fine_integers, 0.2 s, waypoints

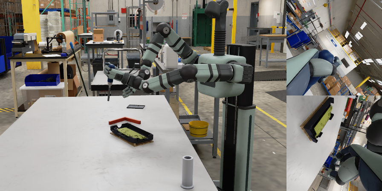R 584 -170 167, 76 -26 -59, 35 94 4, 0, tips 14 32 91, 17 43 92, 5 37 53, -8 36 47. L 692 -143 355, 39 -82 43, -88 -47 -10, 0, tips 31 -53 87, 17 -29 65, 5 -27 63, -7 -23 59. Base. Camera 1300 1561 589, -43 -88 -22, -90 44 -1
58374,-17001,16712,4105,21674,-1576,0,1406,3246,9052,1659,4253,9179,511,3731,5324,-819,3646,4723,69202,-14295,35478,10980,-7822,18560,0,3111,-5339,8660,1660,-2927,6489,456,-2663,6260,-709,-2311,5947,0,0,0

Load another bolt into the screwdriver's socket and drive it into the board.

59483,-15874,16712,2788,20830,-1131,0,1504,4148,8629,1835,3114,8231,507,3736,5407,-817,3555,4786,69140,-14344,35498,11002,-7842,18548,0,2782,-6399,7934,1741,-3594,4268,452,-3568,4370,-768,-3618,3956,2,14,2
